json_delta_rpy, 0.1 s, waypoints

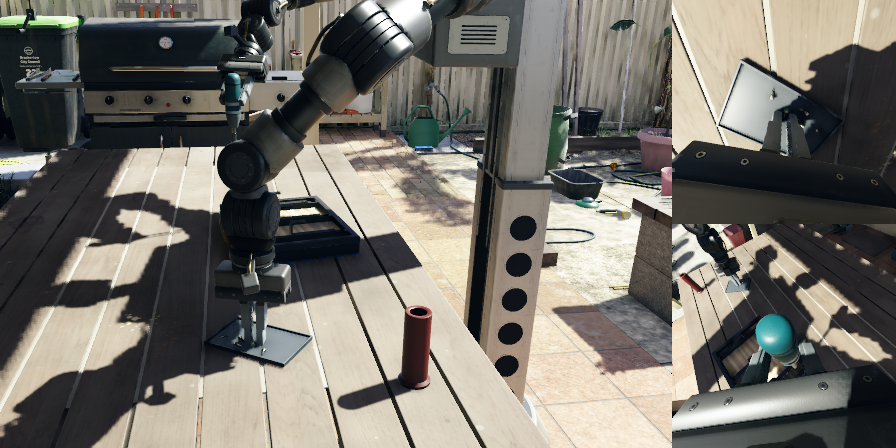R 541 -61 300, 23 73 -64, 96 -30 0, 36. L 468 530 15, 0 0 -100, 98 -22 0, 9. Base. Camera 408 1458 543, -7 -94 -34, -100 7 2

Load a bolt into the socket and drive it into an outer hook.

{"right": {"position": {"x": 0.4, "y": 0.4, "z": 0.9}, "rotation": {"roll": 0.1, "pitch": 0.0, "yaw": -0.4}, "grip": 0.24}, "left": {"position": {"x": 0.4, "y": 0.4, "z": -1.3}, "rotation": {"roll": 0.0, "pitch": 0.0, "yaw": -0.6}, "grip": 0.00}, "base": {"forward": 0.2, "left": 0.0, "turn_left": -0.1}}
